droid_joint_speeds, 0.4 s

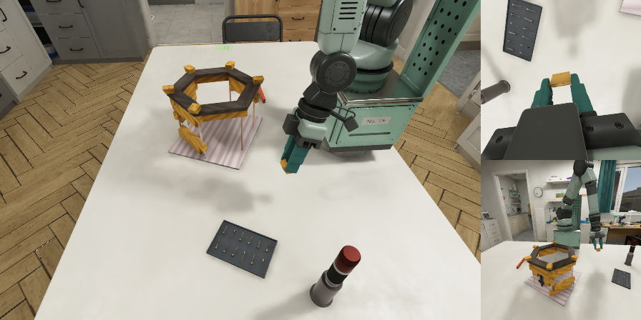R joints -37 31 15 140 56 -15 -8, 252 246 153, 27 18 -95, 2 -98 -18, 31. Camera 395 648 584, -4 -70 -72, -100 7 -1

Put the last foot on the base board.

[0.33, -0.39, -0.55, -0.23, -0.70, 1.29, -0.39, 1.00]
